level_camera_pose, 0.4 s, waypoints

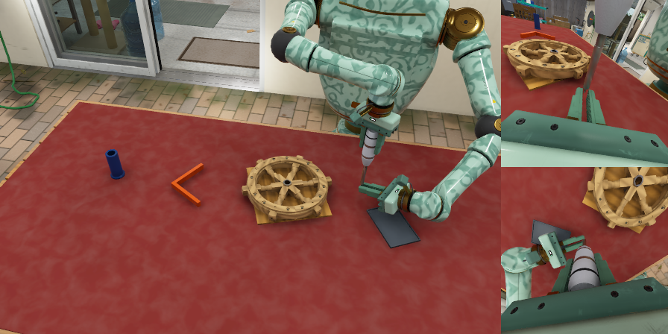R 333 769 914, 1 100 -1, -73 1 68, 37. L 343 930 907, -73 27 62, 65 -1 76, 9. Base. Camera 985, -1 68 73, 100 1 0
R583692479501600499427501568037 L586733477427527562565499576009 B500500500

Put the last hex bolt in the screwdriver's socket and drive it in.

R582690479501600499427501568027 L589732475427529562565500576010
